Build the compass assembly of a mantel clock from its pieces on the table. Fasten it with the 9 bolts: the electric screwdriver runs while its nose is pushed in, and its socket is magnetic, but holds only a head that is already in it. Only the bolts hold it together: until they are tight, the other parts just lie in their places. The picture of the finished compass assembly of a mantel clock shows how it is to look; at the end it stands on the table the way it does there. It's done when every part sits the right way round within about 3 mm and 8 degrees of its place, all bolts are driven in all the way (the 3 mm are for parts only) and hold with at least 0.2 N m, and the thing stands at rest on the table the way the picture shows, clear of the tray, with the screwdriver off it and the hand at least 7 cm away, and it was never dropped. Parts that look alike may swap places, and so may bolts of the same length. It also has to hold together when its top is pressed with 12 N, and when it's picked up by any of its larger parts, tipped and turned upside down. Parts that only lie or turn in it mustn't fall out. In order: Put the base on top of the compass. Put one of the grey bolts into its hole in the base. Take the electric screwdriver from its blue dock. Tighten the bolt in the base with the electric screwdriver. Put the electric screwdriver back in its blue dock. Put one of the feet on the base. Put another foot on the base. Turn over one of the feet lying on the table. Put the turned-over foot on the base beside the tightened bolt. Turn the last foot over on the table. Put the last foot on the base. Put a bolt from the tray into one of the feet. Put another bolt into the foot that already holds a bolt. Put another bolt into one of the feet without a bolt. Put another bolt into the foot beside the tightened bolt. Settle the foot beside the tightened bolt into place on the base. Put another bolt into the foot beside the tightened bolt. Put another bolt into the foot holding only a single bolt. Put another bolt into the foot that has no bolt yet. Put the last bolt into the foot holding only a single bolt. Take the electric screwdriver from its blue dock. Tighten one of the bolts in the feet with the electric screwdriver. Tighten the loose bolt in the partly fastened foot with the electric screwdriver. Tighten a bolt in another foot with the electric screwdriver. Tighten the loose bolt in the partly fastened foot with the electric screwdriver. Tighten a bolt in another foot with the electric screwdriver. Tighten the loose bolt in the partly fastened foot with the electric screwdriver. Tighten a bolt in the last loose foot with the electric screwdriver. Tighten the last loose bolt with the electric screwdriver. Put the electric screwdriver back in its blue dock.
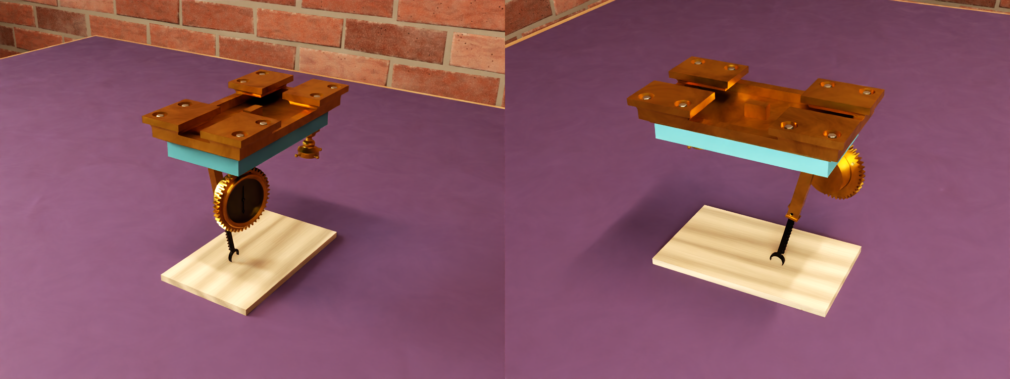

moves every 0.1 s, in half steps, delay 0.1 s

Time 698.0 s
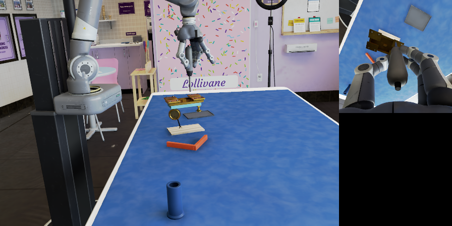C517 R520551608500600502583499556018t500480676i530518678m500521677r470608670e427451594

R498508504
R499508502
R498506499
R498504499
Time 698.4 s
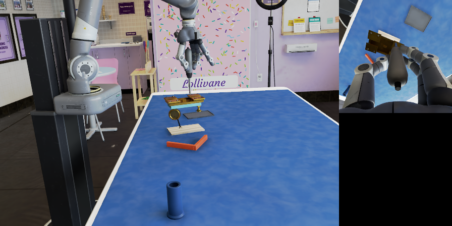C517 R520553608500600502583499556018t500480676i530518678m500521677r470608670e428451594

R501504498
R501506498
R500506500
hold
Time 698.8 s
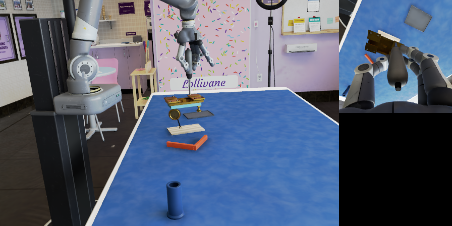C517 R520553608500600502583499556018t500480676i530518678m500521677r470608670e428451594

R499506502
hold
hold
R498504499
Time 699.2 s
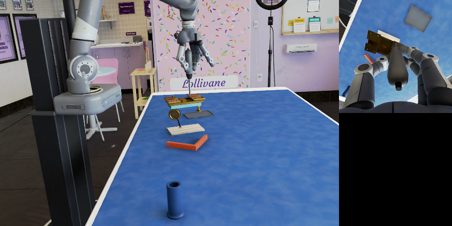C517 R520553608500600502583499556018t500480676i530518678m500522677r470608670e428451594

hold
R498504499
hold
R498506499
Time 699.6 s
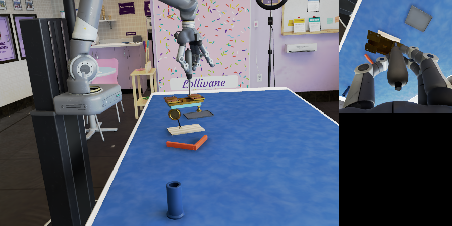C517 R520554608500600502583499556018t500480676i530518678m500521677r470608670e428451594

hold
hold
hold
R500506500
hold
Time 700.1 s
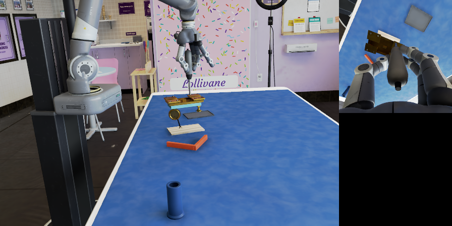C517 R520554608500600502583499556018t500480676i530518678m500521677r470608670e428451594

hold
hold
R498506499
hold
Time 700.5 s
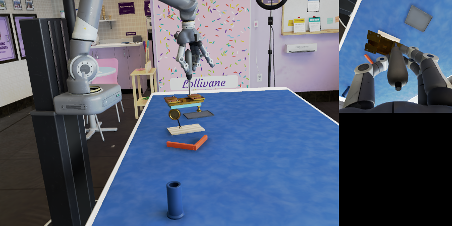C517 R520554608500600502583499556018t500480676i530518678m500521677r470608670e428451594

hold
R500506500
R500508500
hold
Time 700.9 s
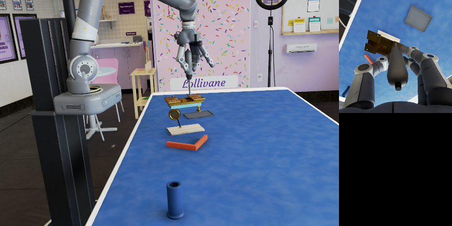C517 R520554608500600502583499556018t500480676i530518678m500521677r470608670e428451594

hold
hold
hold
hold
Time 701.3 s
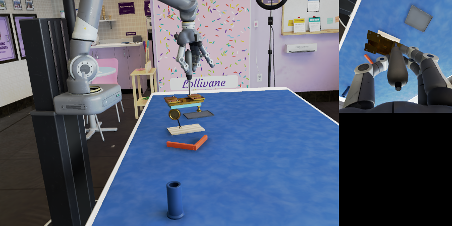C517 R520554608500600502583499556018t500480676i530518678m500521677r470608670e428451594

Rm500479492
hold
R500506500
R500508500
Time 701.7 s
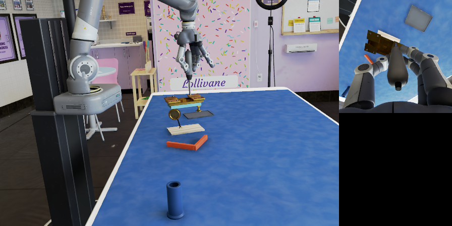C517 R520555608500600502583499556018t500480676i530518678m500521677r470608670e428451594

hold
hold
hold
R498508499
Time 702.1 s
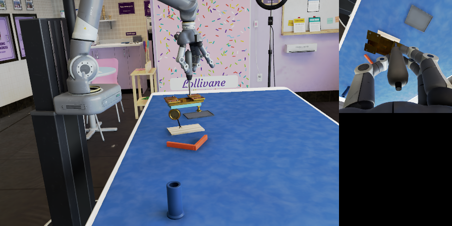C517 R520555608500600502583499556018t500480676i530518678m500521677r470608670e428451594

hold
hold
hold
R500506500
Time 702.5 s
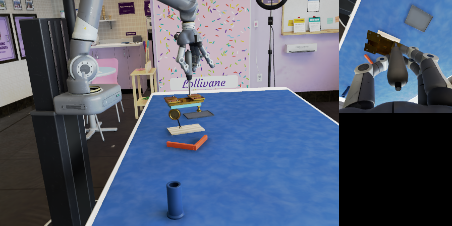C517 R520555608500600502583499556018t500480676i530518678m500521677r470608670e428451594

hold
R500508500
hold
R500508500
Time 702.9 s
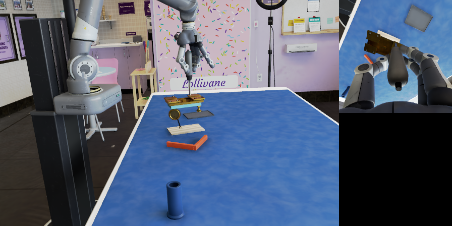C517 R520555608500600502583499556018t500480676i530518678m500521677r470608670e428451594

R500508500
R500508500
hold
hold
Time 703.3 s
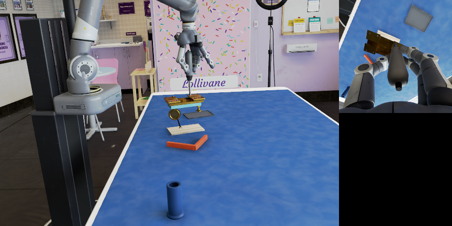C517 R520555608500600502583499556018t500480676i530518678m500521677r470608670e429451594

R500508500
hold
R498508499
R497508501
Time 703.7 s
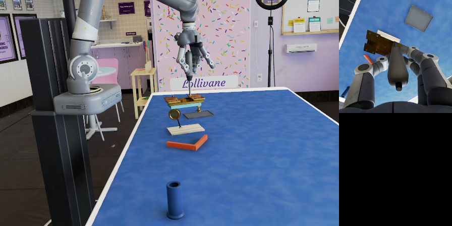C517 R520556608500600502583499556018t500480676i530518678m500521677r470608670e429451594

R497508501
hold
hold
hold
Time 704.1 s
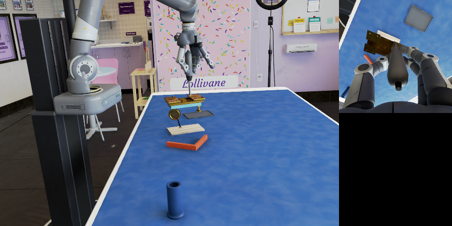C517 R520556608500600502583499556018t500480676i530518678m500521677r470608670e428451594

R500508500
hold
hold
hold
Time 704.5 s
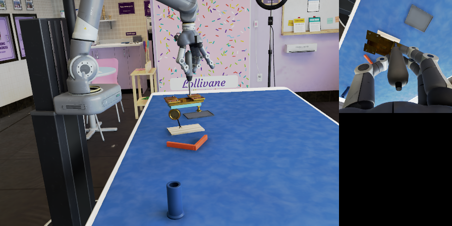C517 R520556608500600502583499556018t500480676i530518678m500521677r470608670e429451594

hold
hold
hold
hold
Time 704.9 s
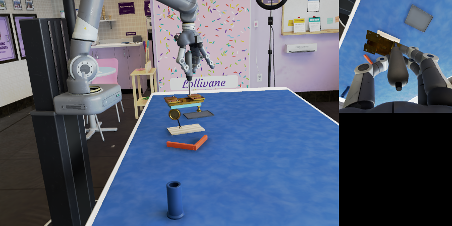C517 R520556608500600502583499556018t500480676i530518678m500521677r470608670e429451594

hold
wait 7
R498506499
R497498501
R497488501
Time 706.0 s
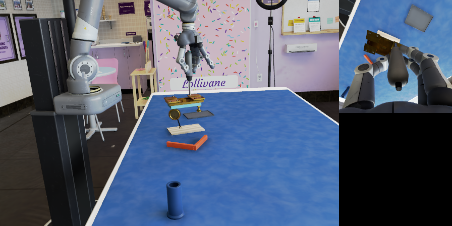C517 R520555608500600502583499556018t500480676i530518678m500521677r470608670e428451594

R496474498
R489462495
R458466487t500522490
R432480479
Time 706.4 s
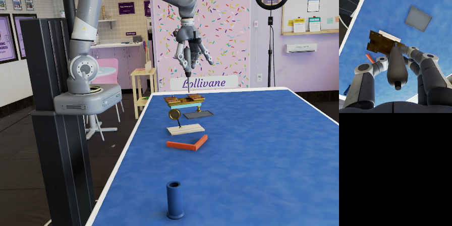C517 R516550607500600502583499556018t500480676i530518678m500521677r470608670e422450592

R423488480
R432492484
R454496490
R473496492
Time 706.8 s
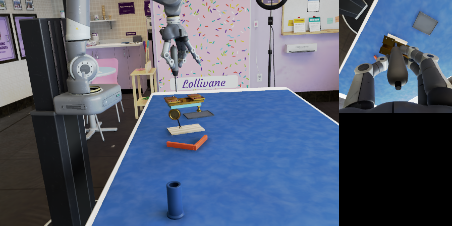C517 R501548603501600502583498556018t500480676i530518678m500521677r470608670e409448586

hold
R496498498
hold
hold
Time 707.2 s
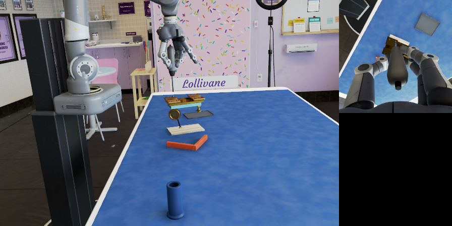C517 R500548603500600502583499556018t500480676i530518678m500521677r470608670e408448585

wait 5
R500500500
R499502502
R497506501m500480492
R497510501502500501500
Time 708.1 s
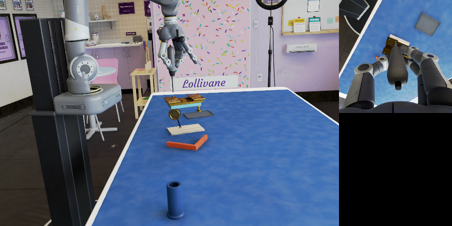C517 R500548603500600502583499556018t500480676i530518678m500521677r470608670e408448585

R499510502
R499508502
R496508503i500483493
R496508503
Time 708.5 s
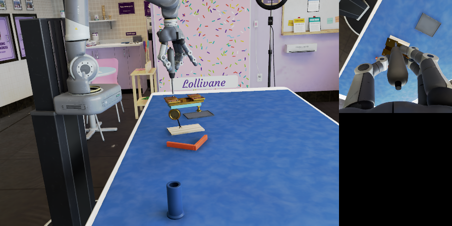C517 R500551603500600502583499556018t500480676i530518678m500521677r470608670e409448586

R499508502
R502508501
R500506500
R498506499
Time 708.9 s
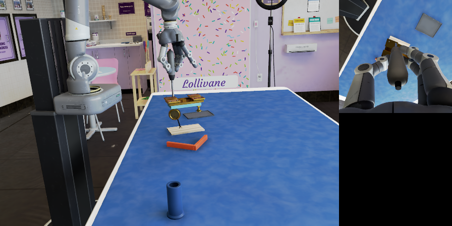C517 R500553604500600502583499556018t500480676i530518678m500521677r470608670e409448586

R497508496
R499508497
hold
hold
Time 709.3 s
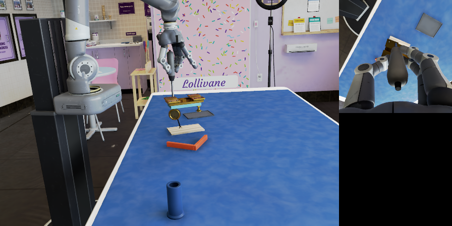C517 R499554604500600503583499556018t500480676i530518678m500521677r470608670e409448586

R498504499500500500500
R497502501
hold
hold
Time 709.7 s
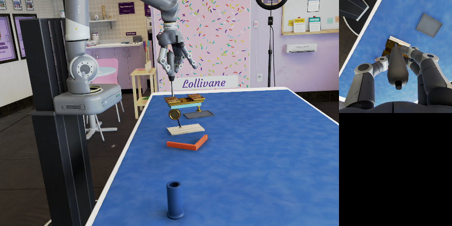C517 R499554604500600503583499556018t500480676i530518678m500521677r470608670e409448586

R500504500
hold
hold
R500504500
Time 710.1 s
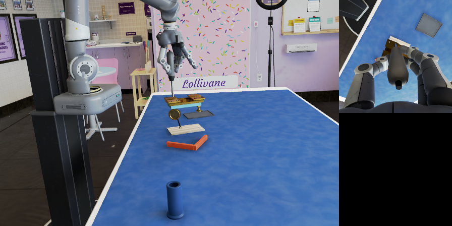C517 R499554604500600503583499556018t500480676i530518678m500521677r470608670e409448586

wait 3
R500506500
hold
R498506499
R498506499
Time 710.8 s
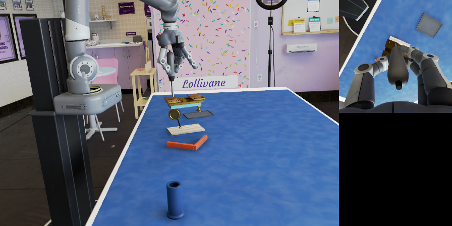C517 R499554604500600503583499556018t500480676i530518678m500521677r470608670e409448586

hold
R500506500
R500508500m500480493
hold
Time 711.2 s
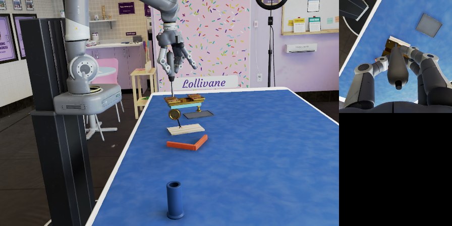C517 R499554604500600503583498556018t500480676i530518678m500521677r470608670e409448586

R499506497
hold
hold
hold
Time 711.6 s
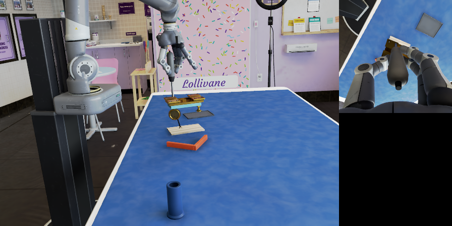C517 R499555603500600503583498556018t500480676i530518678m500521677r470608670e409448586

R500506500
hold
hold
hold
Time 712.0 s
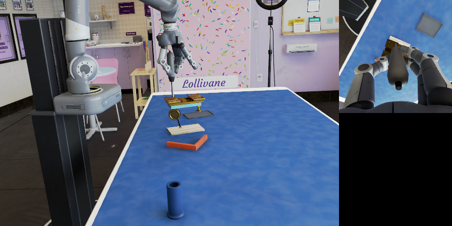C517 R499555603500600503583498556018t500480676i530518678m500521677r470608670e409448586

hold
R500506500
hold
hold
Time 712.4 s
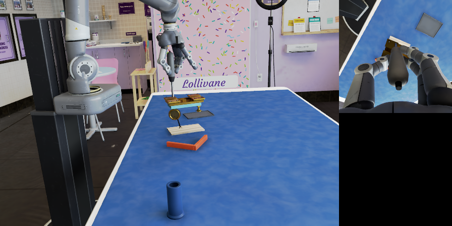C517 R499555603500600503583498556018t500480676i530518678m500521677r470608670e410448586

R498506499
R498508499
hold
hold
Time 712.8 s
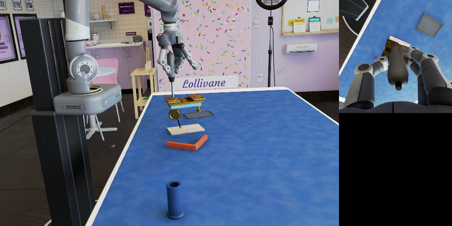C517 R499555603500600503583498556018t500480676i530518678m500521677r470608670e410448586

hold
R497508501
hold
R500508500
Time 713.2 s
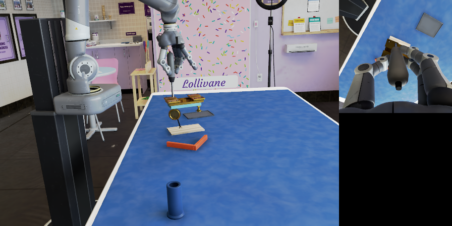C517 R499555603500600503583498556018t500480676i530518678m500521677r470608670e410448586

R500508500
R500508500
hold
R500508500
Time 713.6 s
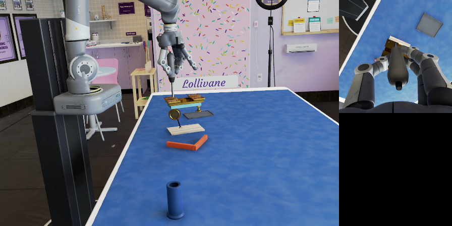C517 R499556603500600503583498556018t500480676i530518678m500521677r470608670e410448586

hold
R500508500
hold
R498510499
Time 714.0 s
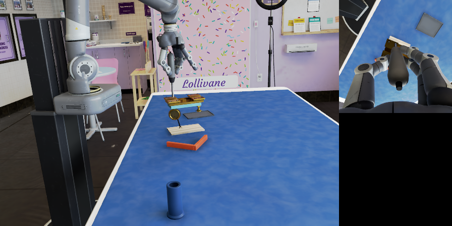C517 R499556603500600503583498556018t500480676i530518678m500521677r470608670e410448586

hold
hold
hold
R499508502
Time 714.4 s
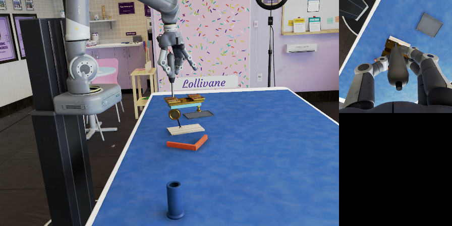C517 R499556603500600503583498556018t500480675i530518678m500521677r470608670e410448586

hold
hold
Ri500482493
R498508499
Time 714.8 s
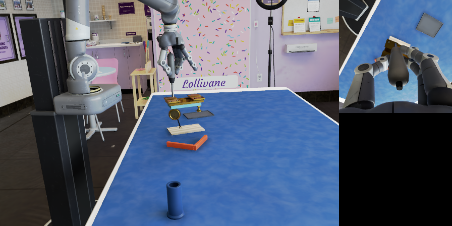C517 R499556603500600503583498556018t500480675i530518678m500521677r470608670e410448586

hold
hold
Rt500521491i500483493
hold
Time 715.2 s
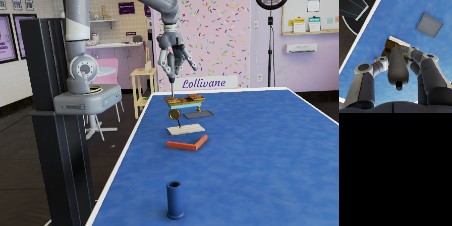C517 R499556603500600503583498556018t500480675i530518678m500521677r470608670e410448586

R499508502
hold
hold
R498508499
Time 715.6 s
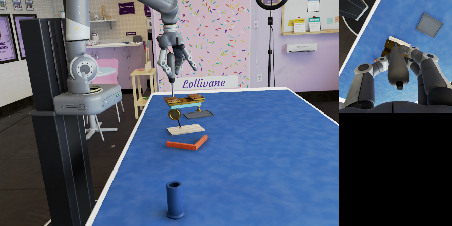C517 R499556603500600503583498556018t500480675i530518678m500521677r470608670e410448586

hold
R498510499
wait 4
R497506501
R498500499
R498490499
R498480499
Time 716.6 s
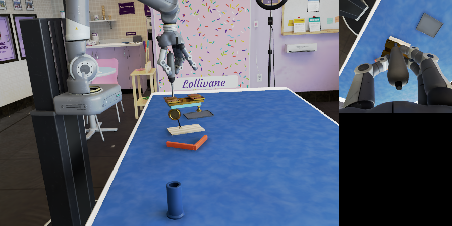C517 R499555603500600503583498556018t500480676i530518678m500521677r470608670e409448586

R488472497
R475464493
R466470488
R468482487e466500478
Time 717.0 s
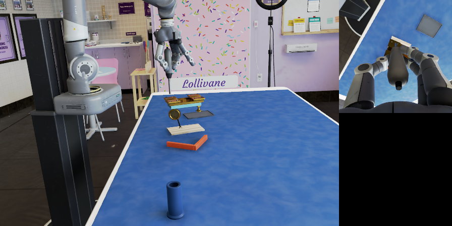C517 R494549602500600503583498556018t500480676i530518678m500521677r470608670e402448583

R480492491
hold
hold
hold
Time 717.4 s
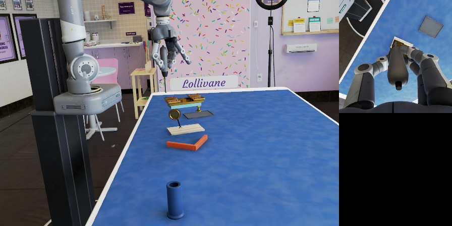C517 R492548601500600503583499556018t500480676i530518678m500521677r470608670e400448581

hold
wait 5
R500500500
R499504502
R499508502
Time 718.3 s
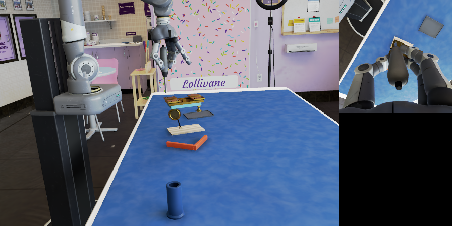C517 R492548601500600502583499556018t500480676i530518678m500521677r470608670e400448581

R499508502501500498500
R499508502
R499508502
R499508502
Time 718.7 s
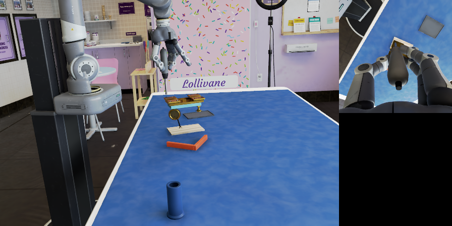C517 R492551601501600503583498556018t500480676i530518678m500521677r470608670e401448581

R500508500
R498508499
R498508499
R501506498
